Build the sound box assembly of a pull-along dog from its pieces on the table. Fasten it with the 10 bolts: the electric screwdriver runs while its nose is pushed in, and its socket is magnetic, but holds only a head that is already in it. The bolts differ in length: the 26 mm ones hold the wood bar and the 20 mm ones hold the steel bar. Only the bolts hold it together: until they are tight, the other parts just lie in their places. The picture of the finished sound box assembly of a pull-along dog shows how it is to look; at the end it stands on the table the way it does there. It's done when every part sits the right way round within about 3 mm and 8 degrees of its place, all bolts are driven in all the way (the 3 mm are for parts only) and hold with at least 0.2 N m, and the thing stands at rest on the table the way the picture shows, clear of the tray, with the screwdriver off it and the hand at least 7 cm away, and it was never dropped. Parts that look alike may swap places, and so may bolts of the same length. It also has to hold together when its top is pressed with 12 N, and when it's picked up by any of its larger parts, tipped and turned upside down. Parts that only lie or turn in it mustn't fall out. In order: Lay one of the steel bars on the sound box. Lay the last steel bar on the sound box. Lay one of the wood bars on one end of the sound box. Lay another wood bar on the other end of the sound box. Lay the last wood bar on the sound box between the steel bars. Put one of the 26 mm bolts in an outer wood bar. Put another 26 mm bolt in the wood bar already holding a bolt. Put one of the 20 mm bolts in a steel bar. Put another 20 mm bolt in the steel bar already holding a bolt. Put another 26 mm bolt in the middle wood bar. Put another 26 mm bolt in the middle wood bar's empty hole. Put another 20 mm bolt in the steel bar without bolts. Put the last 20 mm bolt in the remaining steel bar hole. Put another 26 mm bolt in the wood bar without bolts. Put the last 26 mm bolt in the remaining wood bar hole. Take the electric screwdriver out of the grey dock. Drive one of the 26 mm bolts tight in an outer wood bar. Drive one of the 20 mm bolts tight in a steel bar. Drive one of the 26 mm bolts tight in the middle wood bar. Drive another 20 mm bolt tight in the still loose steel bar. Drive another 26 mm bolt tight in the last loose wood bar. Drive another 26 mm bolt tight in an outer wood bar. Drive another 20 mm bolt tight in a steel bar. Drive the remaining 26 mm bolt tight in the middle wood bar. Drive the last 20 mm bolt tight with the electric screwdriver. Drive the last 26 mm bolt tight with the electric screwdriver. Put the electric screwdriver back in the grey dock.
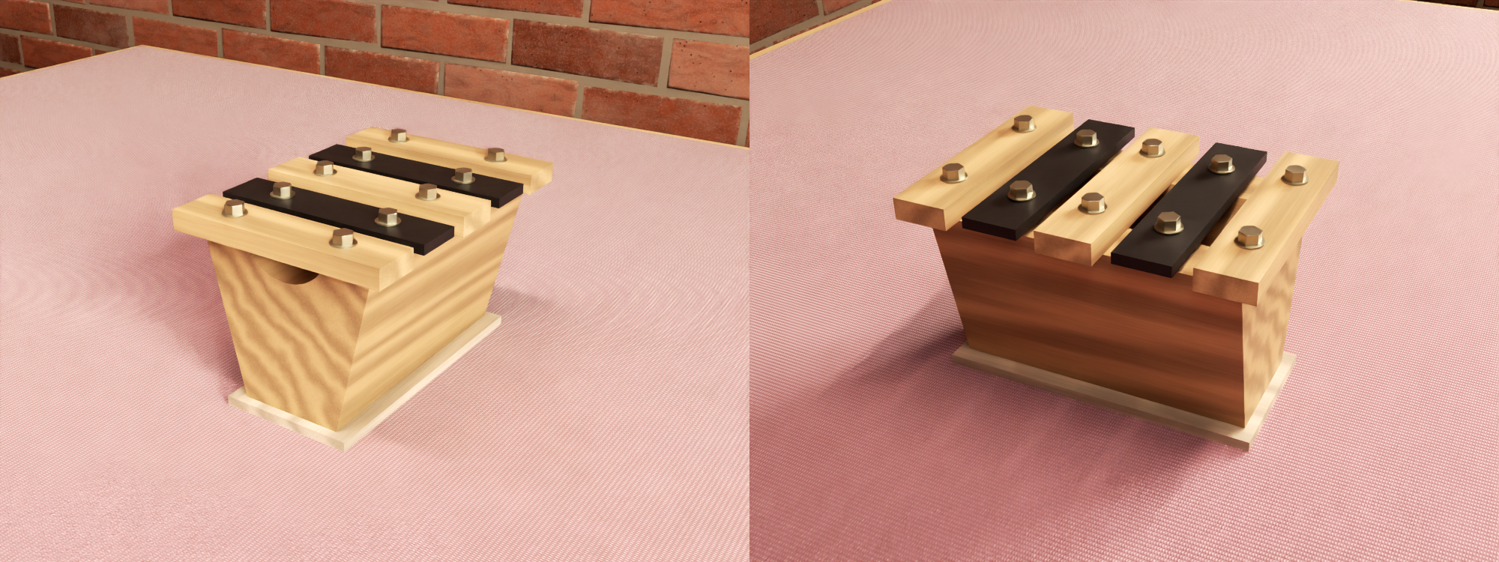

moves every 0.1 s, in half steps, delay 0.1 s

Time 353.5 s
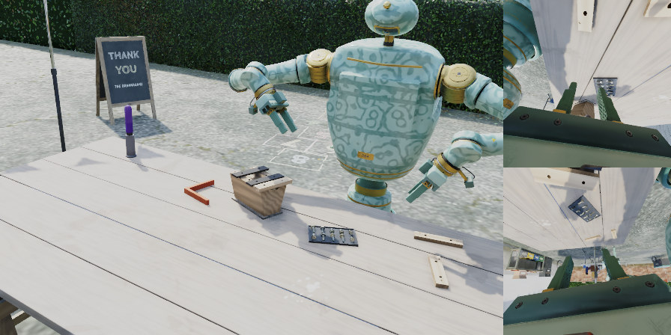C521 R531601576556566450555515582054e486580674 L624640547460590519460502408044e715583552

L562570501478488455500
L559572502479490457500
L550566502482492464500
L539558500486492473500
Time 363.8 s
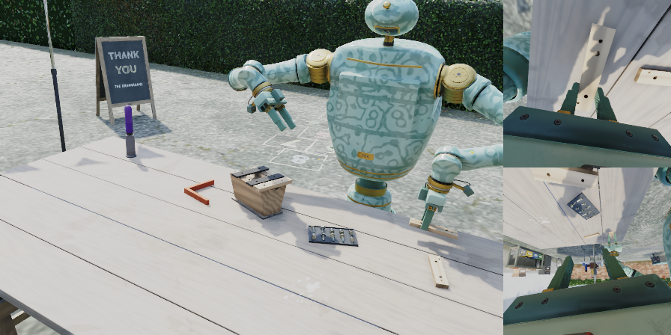C521 R530598577560562450554514583054e486579676 L632658548484599505466499406029e712588551

R520500482488494481500 L418424510522512545500
R528506477485492478500 L411422510525512549500
R534512469484492472500 L408424506523512551500
R540516463481492468500 L407426504521510552500
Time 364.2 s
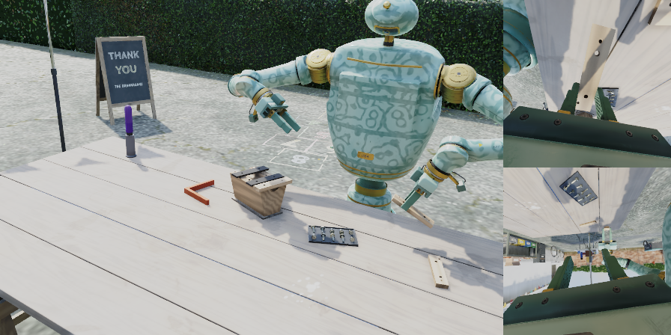C521 R536599571572546448552514584054e488587673 L614641550454586523457501410029e710588549

R545518459480492467500 L408426502520510553500
R548516458477492468500 L411424501520508553500
R547514460479492469500 L412420504519508555500
R543512463481494473500 L414418508517506554500
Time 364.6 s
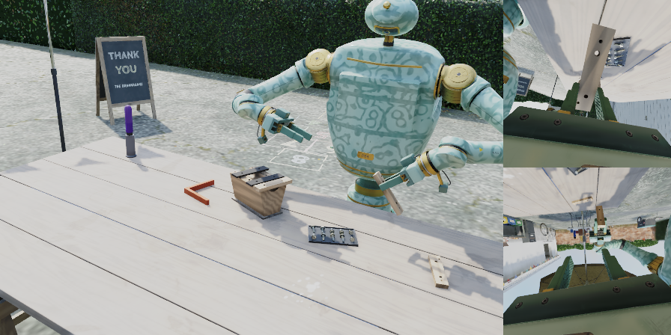C521 R546602563583520448550515586054e495602665 L595625550428559537451496413029e703594548

R540510468484494476500 L416418509517504554500
R541508470486496480500 L416416504517504554500
R534506474490498485500 L419422504516504551500
R528504479493498489500 L424428507515502546500
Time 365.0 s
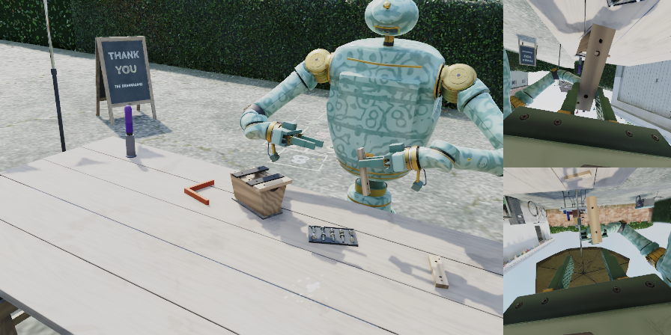C521 R553604557587503450549516586054e501610659 L580609551415528545451489414029e695602548

R520504486 L437444509511500537500
R516502489498500496500 L449458512507500527500
R511500493 L464474509504500516500
R507500495 L480488507502498508500
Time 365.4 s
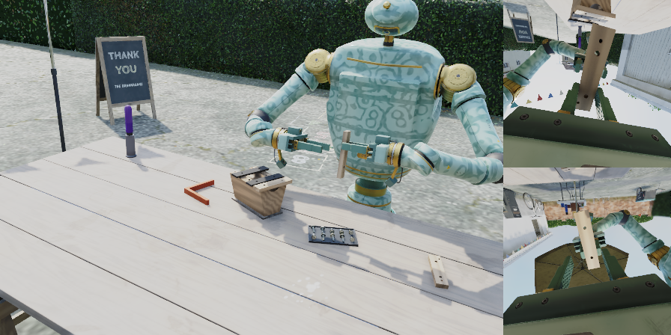C521 R557604553587498451549516586054e506615655 L567599553412504547453484413029e682612551

R505500499 L491496504
hold
hold
hold
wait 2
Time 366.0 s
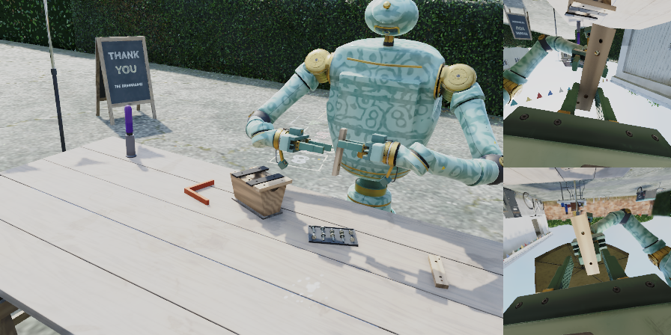C521 R558605553587498451549516586054e506615654 L565598553411502546454483413029e679613551

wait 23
R505500496
R511500493
R520500489
R526500487499500502500
R526500487
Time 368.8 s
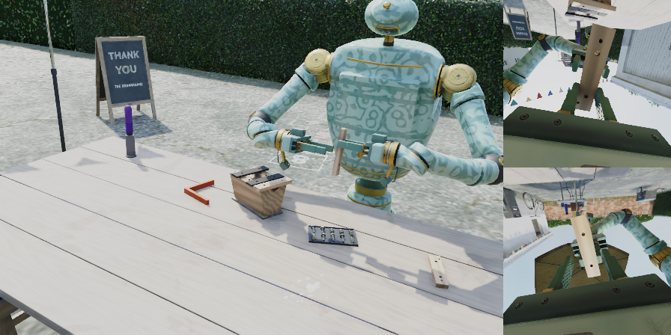C521 R561605551587498451549517586054e508616652 L565598553411502546454483413029e679613551

R520498489
R514498492
R507500495e496496495
hold
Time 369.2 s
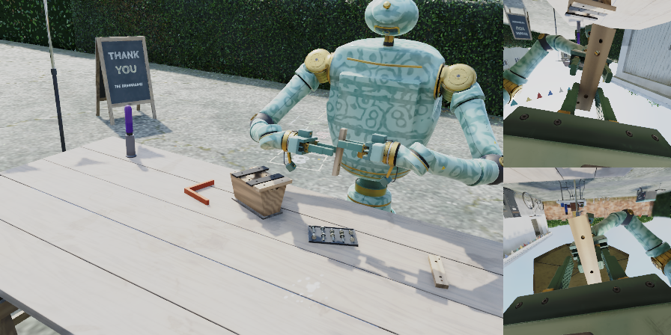C521 R565605549587498451549517586054e509616649 L565598553411502546454483413029e679613551

hold
R501498503
hold
hold
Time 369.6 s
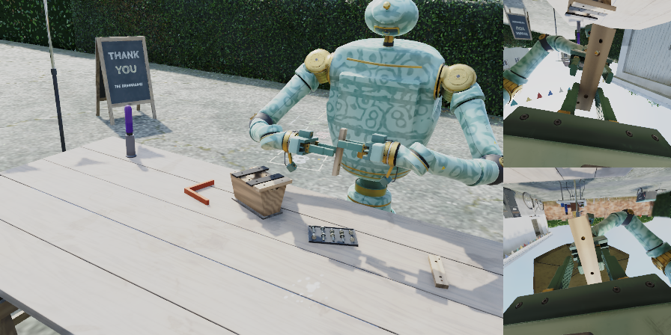C521 R565605549587498451549517586054e508616650 L565598553411502546454483413029e679613551

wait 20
R502500501
R503500499
R504500500
hold
hold
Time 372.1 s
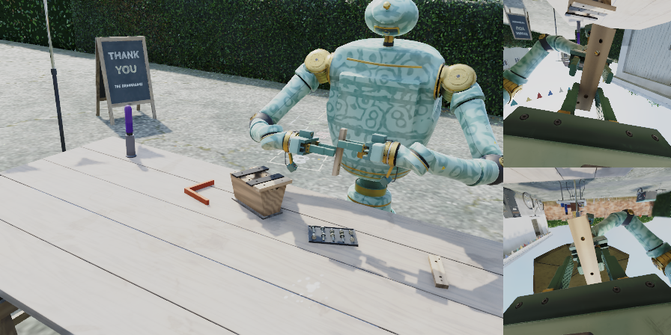C521 R565605549587498451549517586054e508616649 L565598553411502546454483413029e679613551

hold
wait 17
R500500500500500500460
R500500500500500500460
R500498500500500500460
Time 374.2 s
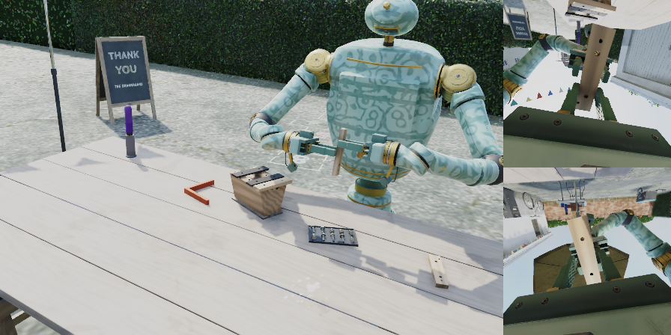C521 R565605549587498451549517586030e508616649 L565598553411502546454483413029e679613551

R500498500500500500490
R500498500500500500490
R502498501500500500490
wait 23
L499500502500502500518
hold
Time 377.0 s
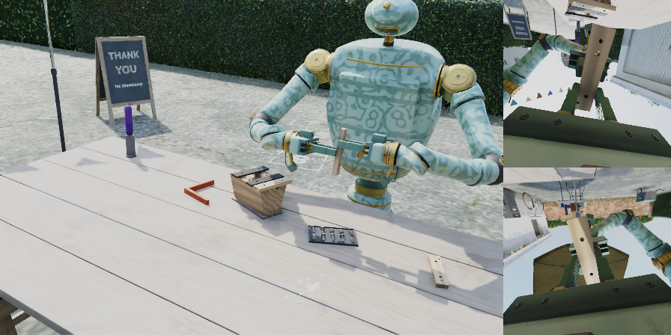C521 R565605549587498451549517586030e508616649 L565598553411501546454483413029e679613551

hold
hold
R499500502
hold
hold
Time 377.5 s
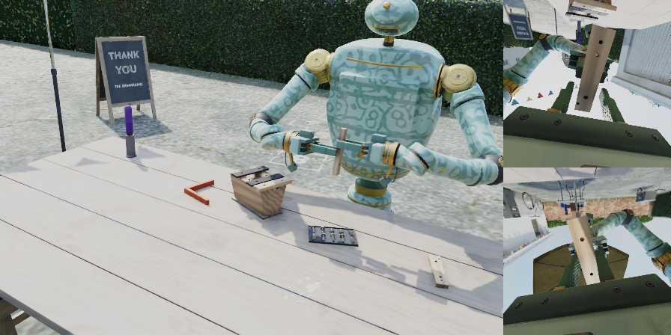C521 R565605549587498451549517586030e508616649 L565598553412501547454483413047e678613551

hold
L502498501
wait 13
R498500503 L503500499
R493500505 L506500497
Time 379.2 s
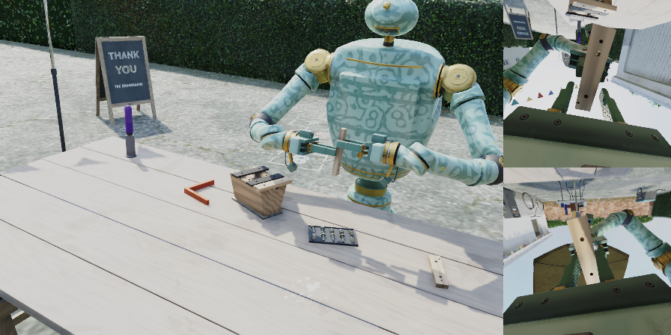C521 R565605549587498451549517586030e508616650 L565598553412501547454483413047e679613551

R484500511501500503500 L514500492e515490497
R474502520500500507500 L523500488499500497500
R463508527500498516500 L532504484497500494500
R451514532498498527500 L541508482493500489500
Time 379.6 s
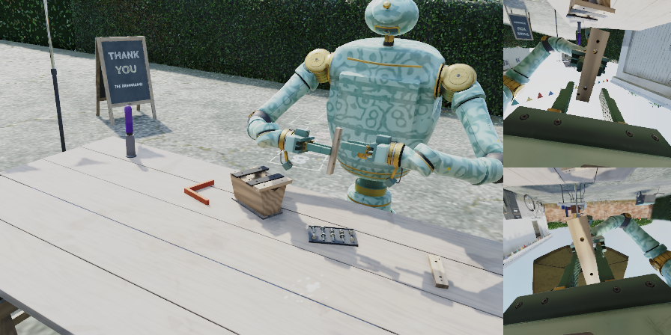C521 R560606552587504451547520586030e505613653 L570598551412504547453483413047e683611550

R446520533497496540500 L547512479488500481500
R449530535497492552500 L555514477486500473500
R448534537498490559500 L564516475483500467500
R444536539500488560500 L566520474478500462500
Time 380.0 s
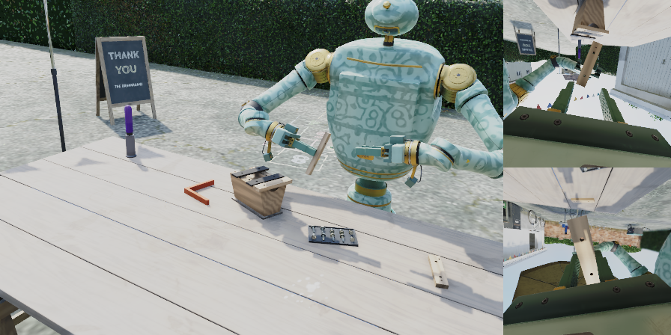C521 R549612560583533454534536587030e497604659 L581602546414524545451484414047e693602547

R441536542501484561500 L568522475476500458500
R438536542503480562500 L570522476474500457500
R437536540504478560500 L569520478474502457500
R440534539505476559500 L568518479475502455500
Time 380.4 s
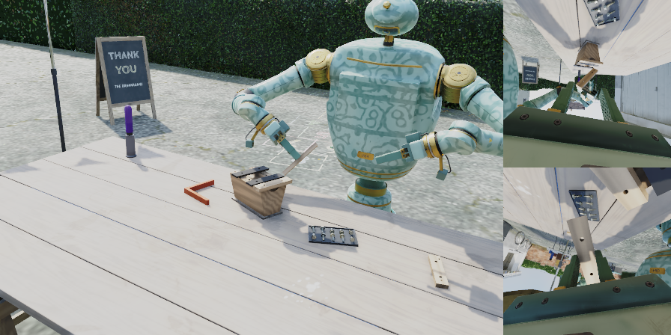C521 R537620567569563463508544590030e492596661 L594606541424553538447484417047e700591545

R440532539508474558500 L569518478475500455500
R439530541509472556500 L571518477475500455500
R440528543513470554500 L574518476475500455500
R439528545515468553500 L574516476475500455500
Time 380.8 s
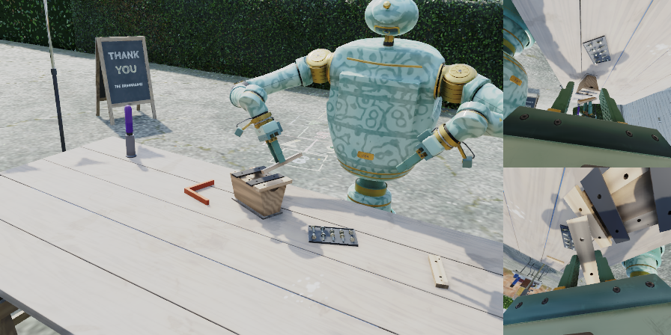C521 R523628577539590480469533589030e488588661 L611611535449582525442488420047e706579543

R441528544517468550500 L572516475474500457500
R447530543517470547500 L574516472475502455500
R459532534515474537500 L571514474476502458500
R468536523513480529500 L564512477478500462500
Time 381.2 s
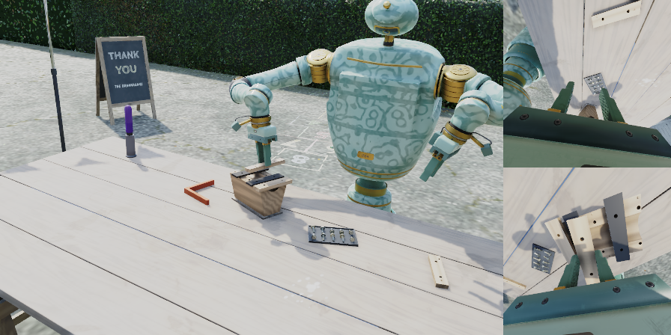C521 R511635586510599497444509582030e488585660 L627614530476597508439492421047e707573543

R479534516510488518500 L555510481481500466500
R489530510504494509500 L543508486484502472500
R495522504 L529506489489502480500
R497514501 L518504492494500487500
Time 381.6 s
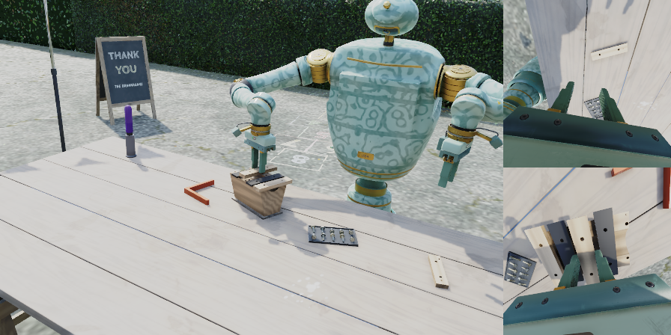C521 R508642589501600501439500579030e488587660 L636616526496600497437495422047e707571543

R498506499500500500500 L509502496
R500502500 L504500500499500497500
hold
hold
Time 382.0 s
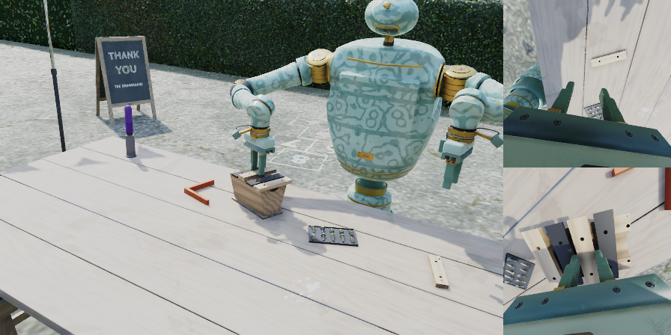C521 R508643588501600501439500579030e488588660 L638617526499600496437496422047e707570543

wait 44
R502502501
R502506501
R502508501
R500508500
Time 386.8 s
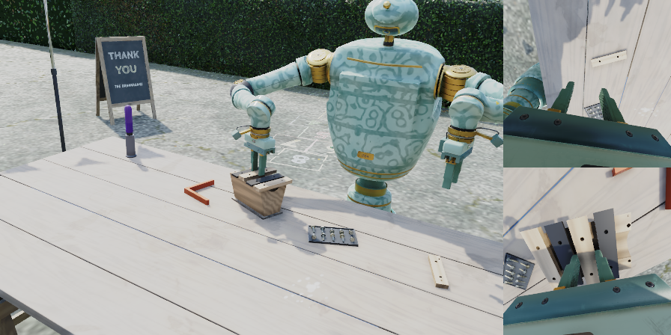C521 R508644588501600501439500579030e489588660 L638617526499600496437496422047e707570543

R498506499
hold
R500502500
hold
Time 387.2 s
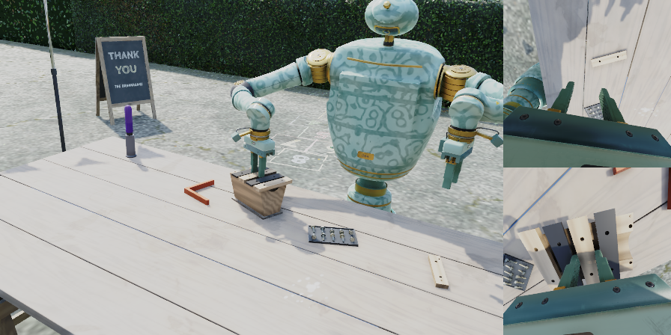C521 R508645588502600502439500579030e489589659 L638617526499600496437496422047e707570543

hold
R500502500
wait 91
R500500500
R500496500
R500490500
R496478502
R494470506
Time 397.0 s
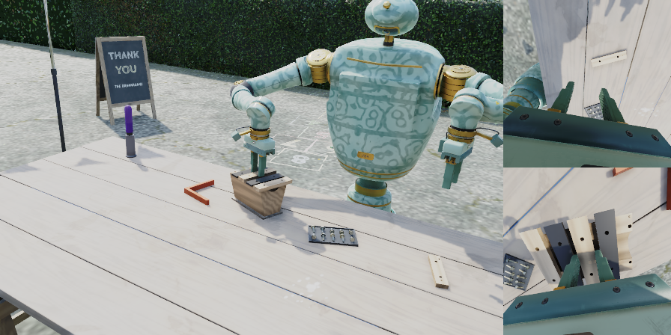C521 R508642588501600501439500579030e488588660 L638617526499600496437496422047e707570543

R489464515
R484464523
R475470531
R466480538
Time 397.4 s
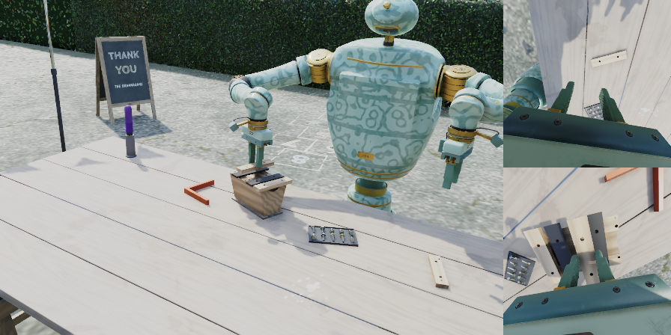C521 R504636593501600501439500579030e486583664 L638617526499600496437496422047e707570543

R465494544
R468508546
R474522540
R479528532
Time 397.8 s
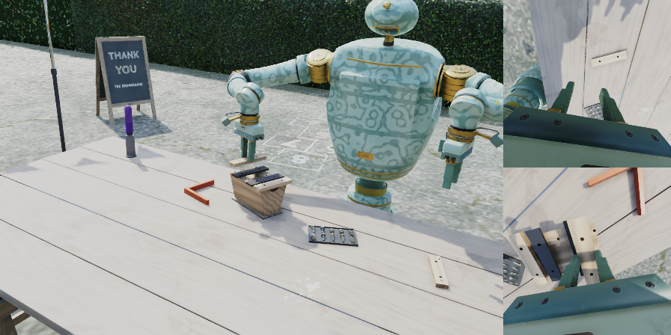C521 R497637601502600501439500579030e486581674 L638617526499600496437496422047e707570543

R485528521 L500500500
R490522513
R495516504
R500510500
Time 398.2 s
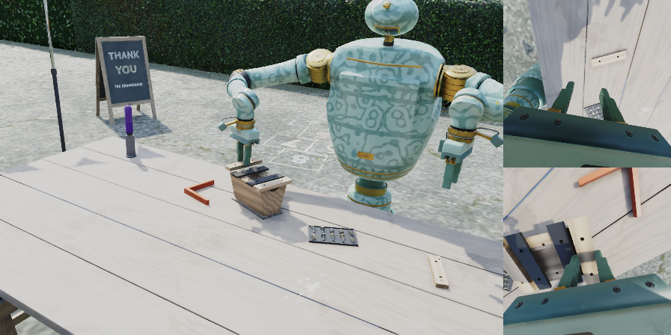C521 R495642604502600501439500579030e486581678 L638617526499600496437496422047e707570543

hold
hold
hold
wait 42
R499502502
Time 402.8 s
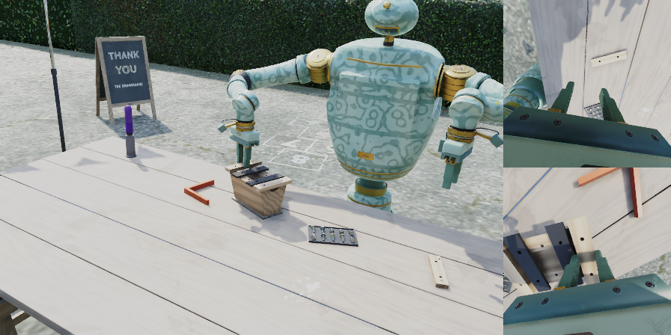C521 R495643604501600501439500579030e486582677 L637617526499600496437496422047e707570543

R499506502499500502500
R499506502
R502506501497500501500
R502504501
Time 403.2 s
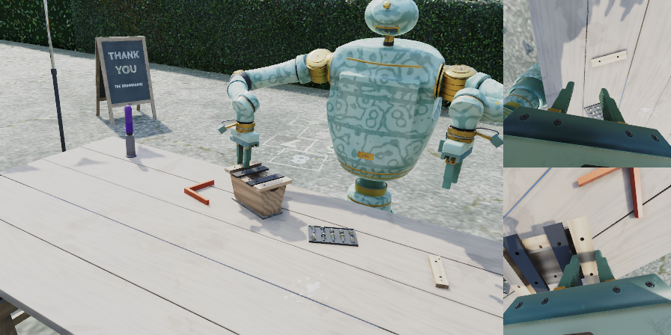C521 R495644604501600501439500579030e487582678 L637617526499600496437496422047e707570543

R502504501
hold
R502502501
hold
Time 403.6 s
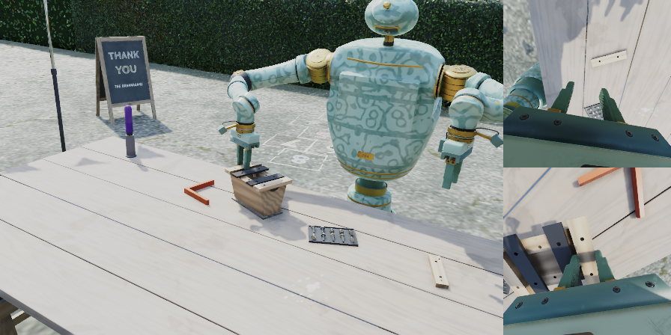C521 R495645604501600500439501579030e487582678 L637617526499600496437496422047e707570543

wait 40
R502498501
R502496501500500500514
R500496500500500500504
hold
R500496500
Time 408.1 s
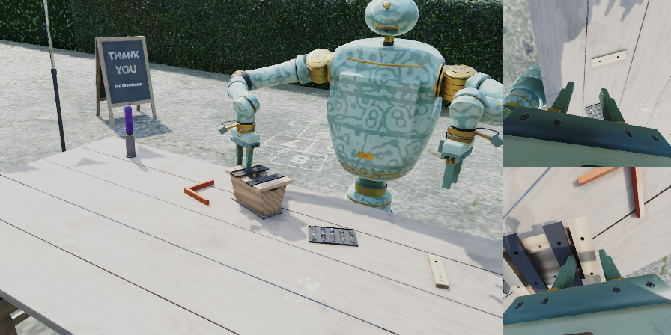C521 R495644604501600500439500579034e487582678 L638617526499600496437496422047e707570543

R500494500
R498490499
R498490499
R500494500
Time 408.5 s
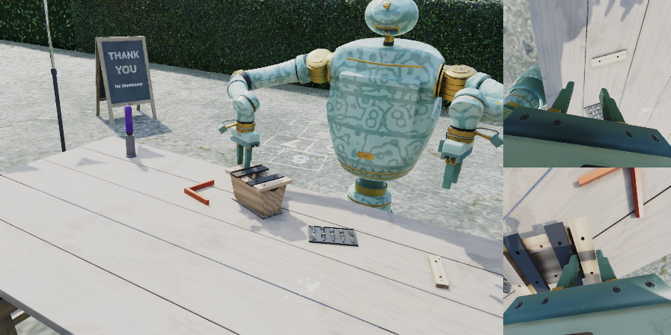C521 R495643604501600500439500579034e487582678 L638617526499600496437496422047e707570543

hold
hold
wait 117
R500496500 L502494501
R502492501 L502490501
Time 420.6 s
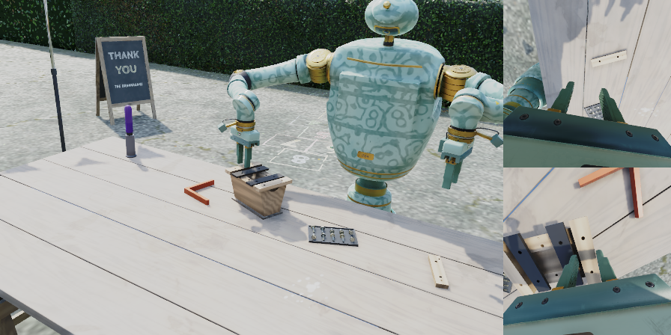C521 R495643604501600500439500579034e487582678 L638617526499600496437496422047e707570543

R502482501500502500500 L500486500500504500500
R502474501500504500500 L501488498500508500500
R504468500500510500500 L500502493500516500500
R505462499500516500500 L496520486500526500500
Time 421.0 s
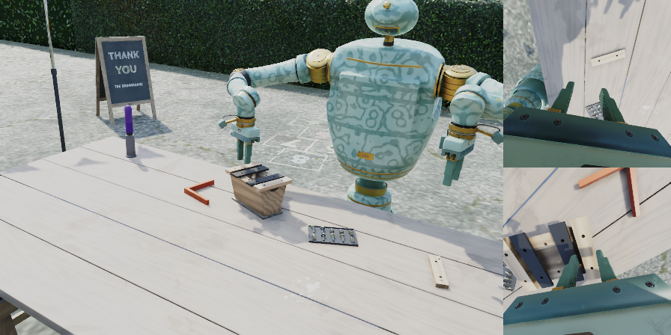C521 R495639604501600500441501580034e486580678 L638614525499600496434496425047e707569542

R508460498500524500500 L495544481500538500500
R510462494501532498500 L493564477500546500506
R514466492501538498500 L495580474500554500500
R517472491501544498500 L494588471499558502500
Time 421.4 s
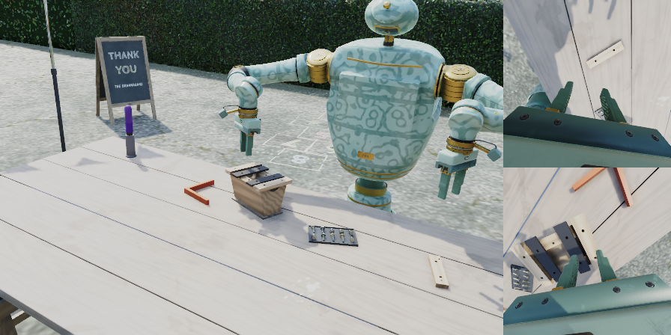C521 R497630603501600500461501592034e485577676 L637627520498600497412497452053e704577542

R517474491500548500500 L496592472499558502500
R514474492500548500500 L496594472497558501500
R512474491501548498500 L495590474497554501500
R514474492501548498500 L492586474497550501500
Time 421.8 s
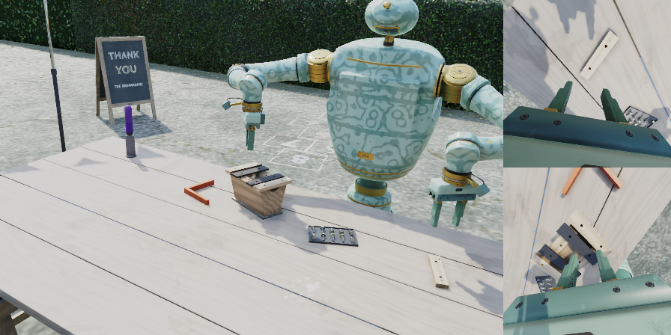C521 R499625601501600499491501600034e485575674 L636645514497600498401497487053e701586543

R513472494500546500500 L494580478497544501500
R515476495500540500500 L497574482497534501500
R514478496501534498500 L497560489499522502500
R511482497501528498500 L498546496499512502500
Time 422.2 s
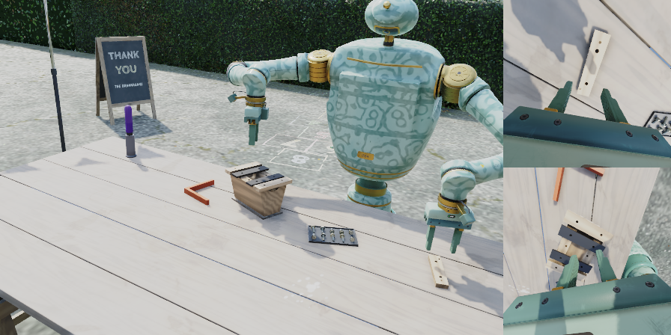C521 R502620599501600499523501597034e484572671 L635661510496600499401497516053e697595545

R507488500500518500500 L498526499
R503492502500510500500 L497514501
L498504499498500499500
hold
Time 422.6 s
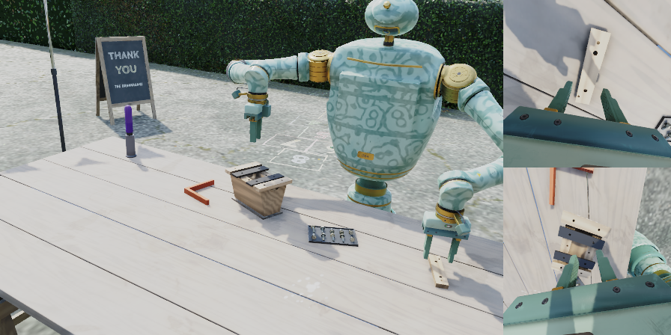C521 R503617599501600499534500594034e484570670 L634667509496600499402496519053e695598546

hold
hold
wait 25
L501504503
L502508501
